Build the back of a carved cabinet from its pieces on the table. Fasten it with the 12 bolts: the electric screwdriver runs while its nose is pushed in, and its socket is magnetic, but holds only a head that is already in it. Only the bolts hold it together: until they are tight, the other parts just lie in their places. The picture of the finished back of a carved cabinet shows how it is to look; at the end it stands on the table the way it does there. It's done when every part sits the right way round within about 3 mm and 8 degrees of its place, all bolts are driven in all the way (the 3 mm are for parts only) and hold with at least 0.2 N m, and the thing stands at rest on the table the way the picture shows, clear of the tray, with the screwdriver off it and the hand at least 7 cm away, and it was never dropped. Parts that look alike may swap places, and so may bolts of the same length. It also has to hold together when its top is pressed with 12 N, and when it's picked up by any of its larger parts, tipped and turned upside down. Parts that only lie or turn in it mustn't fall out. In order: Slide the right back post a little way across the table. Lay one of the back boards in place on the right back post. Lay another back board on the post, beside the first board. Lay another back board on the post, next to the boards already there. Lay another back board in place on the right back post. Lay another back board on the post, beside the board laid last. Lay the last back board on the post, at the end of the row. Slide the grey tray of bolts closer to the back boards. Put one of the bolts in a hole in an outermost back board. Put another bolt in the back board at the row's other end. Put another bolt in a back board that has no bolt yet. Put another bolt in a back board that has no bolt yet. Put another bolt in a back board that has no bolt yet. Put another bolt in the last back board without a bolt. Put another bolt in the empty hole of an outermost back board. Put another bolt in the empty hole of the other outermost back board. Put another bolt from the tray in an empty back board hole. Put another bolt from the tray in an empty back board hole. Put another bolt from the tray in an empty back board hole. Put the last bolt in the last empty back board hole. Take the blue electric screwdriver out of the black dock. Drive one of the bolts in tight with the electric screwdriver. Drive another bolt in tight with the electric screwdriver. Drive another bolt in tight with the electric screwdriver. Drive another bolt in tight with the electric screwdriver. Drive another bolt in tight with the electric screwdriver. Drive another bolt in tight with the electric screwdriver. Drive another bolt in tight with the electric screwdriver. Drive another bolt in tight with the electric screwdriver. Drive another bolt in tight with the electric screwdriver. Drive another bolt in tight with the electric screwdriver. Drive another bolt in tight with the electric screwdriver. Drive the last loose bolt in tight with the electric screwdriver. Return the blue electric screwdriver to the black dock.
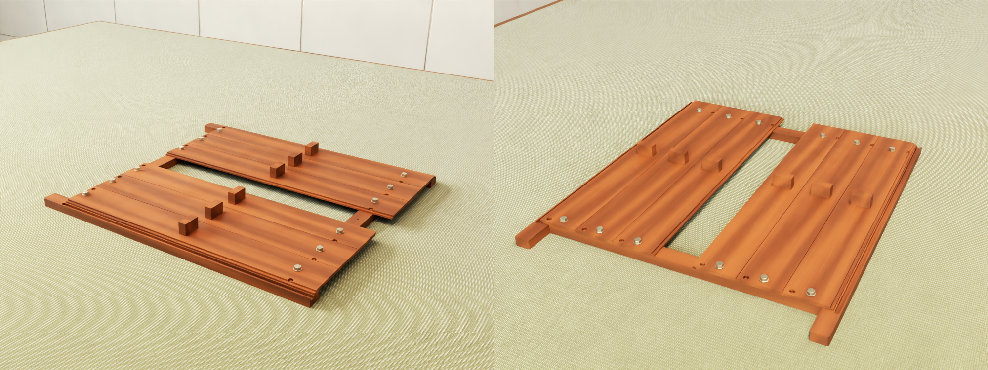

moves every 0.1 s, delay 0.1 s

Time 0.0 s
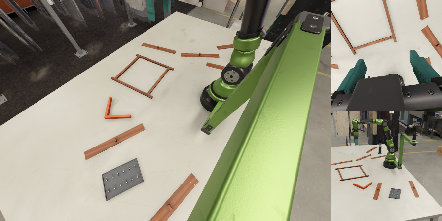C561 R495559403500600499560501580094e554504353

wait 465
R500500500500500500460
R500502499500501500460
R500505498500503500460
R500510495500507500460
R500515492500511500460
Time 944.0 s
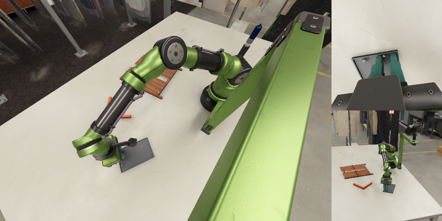C561 R454631265501600500458500591017e504547317

R500501500500500500497
R500500500500500500497
hold
R500500500500500500497
R500500500500500500497
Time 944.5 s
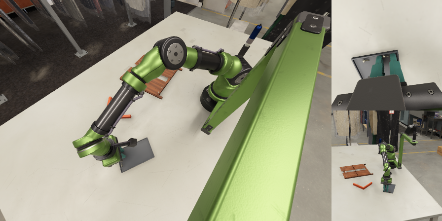C561 R454632265501600500458500591014e504547317

R500500500500500500497
hold
R500500500500500500497
R500500500500500500497
R500500500500500500497
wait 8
R500498501
R502497501
R506496502
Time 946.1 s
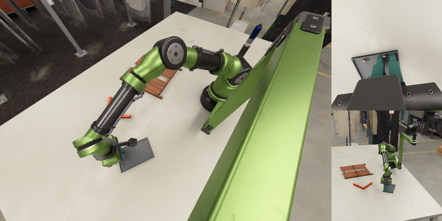C561 R454632266501600500458500591013e504547317

R510496504
R510499504
R509503503
R505504502
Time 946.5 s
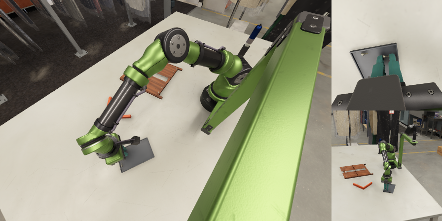C561 R457630267501600500458500591013e505543319

R502503501
hold
R500501500
hold
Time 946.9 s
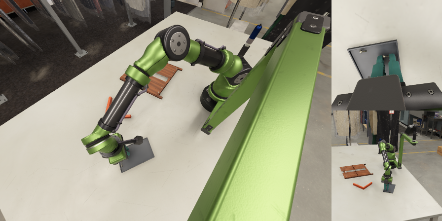C561 R459632267501600500458500591013e506543320

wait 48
R500500500500500500505
hold
hold
hold
hold
hold
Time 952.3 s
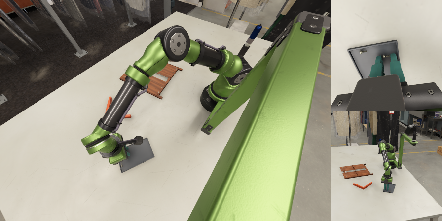C561 R459632267501600500458500591018e506543320

hold
R500498500
R500494499
R498489494
R495486486
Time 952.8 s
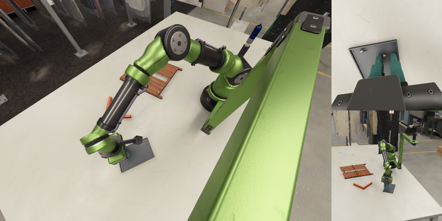C561 R459630267501600500458500591018e506542320

R492486479
R491487473
R492491475
R494495482
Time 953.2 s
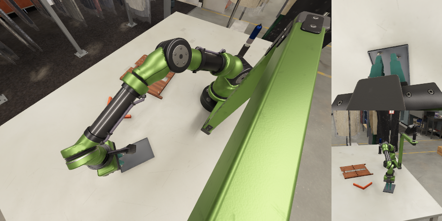C561 R455624257501600500458501591018e506545313

R496498491
hold
hold
hold
hold
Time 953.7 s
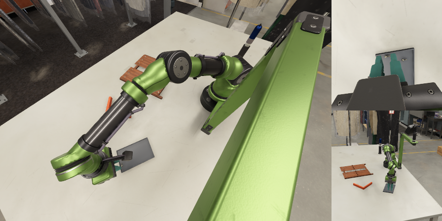C561 R454623254501600500458500591018e507549308

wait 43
R501501500
R502503501
R504506502
R508511504
R510513505
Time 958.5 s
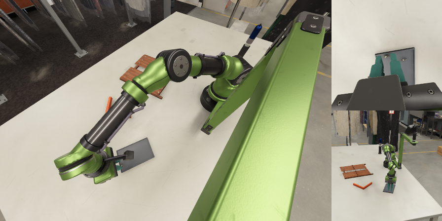C561 R455625254501600500458500591018e507549309

R507512504
R504510501
R502508501
R501506501
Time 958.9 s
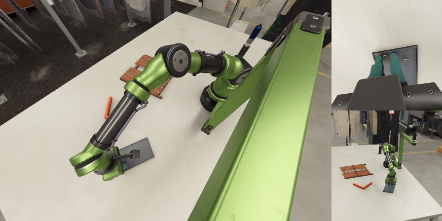C561 R458630256501600500458500591018e506547311

R500504500
hold
R500501500
R500500500500500500497
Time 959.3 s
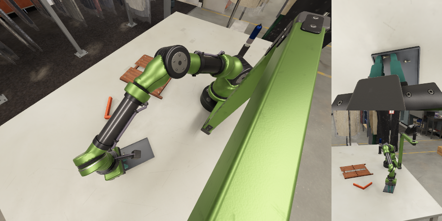C561 R458632256501600500458500591018e506548311

R500500500500500500497
hold
hold
R500500500500500500497
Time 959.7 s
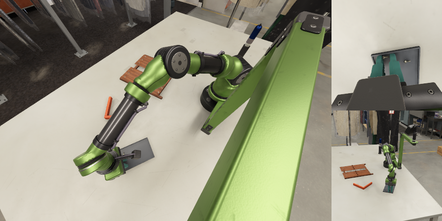C561 R458632256501600500458500591013e506548311

hold
R500500500500500500497
hold
R500500500500500500497
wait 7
R500498501
R501496502
R503495505
R505497508e500492511
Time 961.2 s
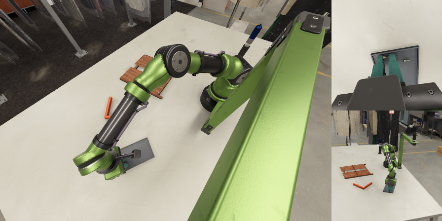C561 R458631256501600500458500591013e506547311

R506500509
R505503508
R503504504
R501504501
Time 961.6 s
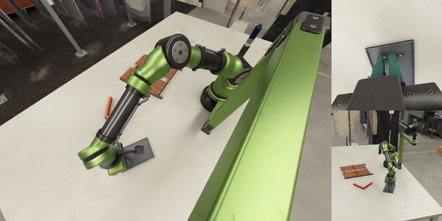C561 R461631260501600500458500591013e506544315

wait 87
R500500500500500500505
hold
hold
hold
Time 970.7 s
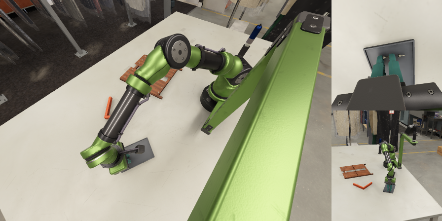C561 R461632260501600500458500591013e506545315

hold
hold
hold
R499498500
R499494500
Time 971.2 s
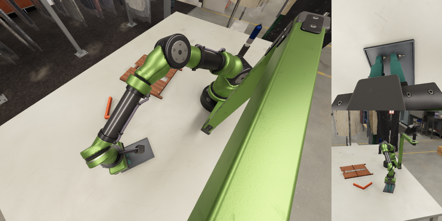C561 R461632260501600500458500591018e506545315

R500490500500502500500
R500488501500505500500
R500489501500510500500
R499492501500514501492
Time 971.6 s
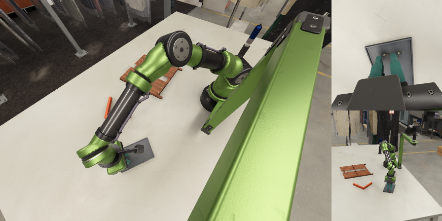C561 R461628260501600500461500592018e507543315

R499495500500516501500
R499497500500518500500
R499498500500519500500
R499499500500518501500
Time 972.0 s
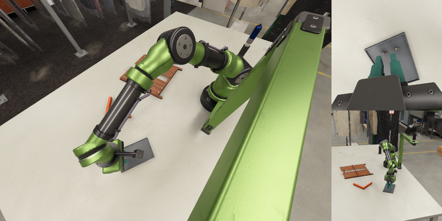C561 R460626260500600500484500599018e508541315

R499499500500518501500
R499499501500518501500
R499499501500519501500
R499499500500519500500
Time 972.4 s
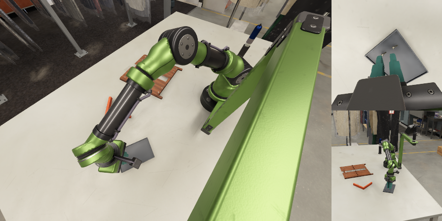C561 R460625260499600501511500599010e509540314

R498499500500518500500e500501500
R499499500500518501500
R499499501500519501500
R499499501500518501500
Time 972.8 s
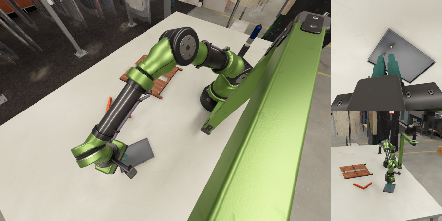C561 R459625261498600501538499593010e509540313

R498499501500518500500
R499499500500518500500
R499499500501519500500e500501499
R499499501501519501500
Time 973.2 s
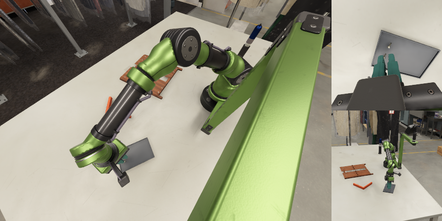C561 R459624261498600502562499579010e510539312

R499499501501518501500e498502502
R500498500500518500500
R499499501500518500500
R499499501500518500500e498502501
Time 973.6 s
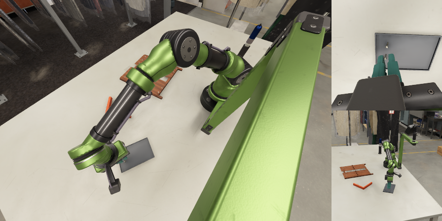C561 R458624261498600504581499559010e510540312

R499499501501517500500
R499499501501516500500
R500500500500512501500
R500500500500507501500
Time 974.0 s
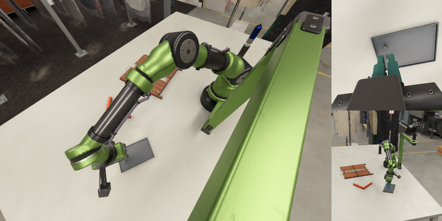C561 R458623261499600505593499536010e510541311

R500500500500503500500
hold
hold
hold
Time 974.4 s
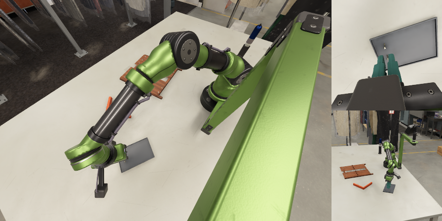C561 R458623261499600505595499530010e510541311

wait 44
R500501499
R501504496
R503508491e497508497
R505513487
R504515487e494515495
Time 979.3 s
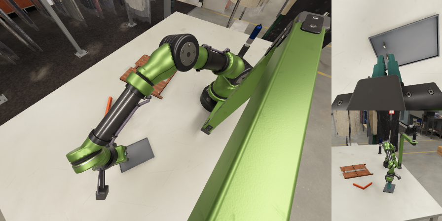C561 R459625259499600505595499530010e509542310

R503514490500499500500
R501511495e495510500
R500507498
hold
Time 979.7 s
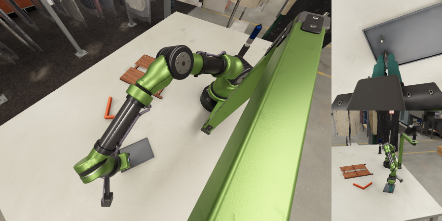C561 R460631255499600505595499531010e507547309

hold
R500500500500500500490
hold
hold
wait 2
